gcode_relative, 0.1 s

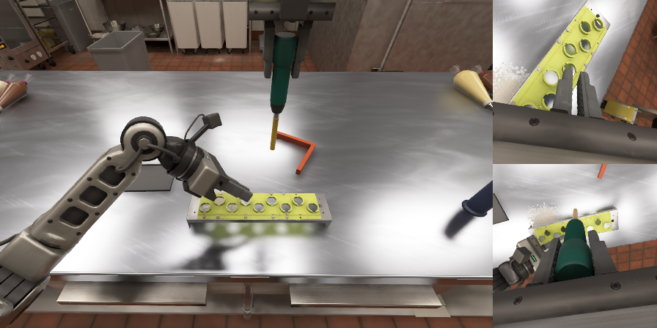R 485 -57 308, 2 1 -100, 0 -100 -1, 34. L 392 6 98, 1 -73 -68, -87 -34 35, 8. Base. Head 0 45. Camera 121 0 450, 71 0 -71, 0 -100 0

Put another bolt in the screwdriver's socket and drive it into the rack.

T1 G91 G1 X0.0 Y0.0 Z0.0 A0.0 B0.0 C0.0 S24.6
T2 G91 G1 X4.9 Y15.7 Z-0.5 A2.3 B5.4 C6.3 S8.9
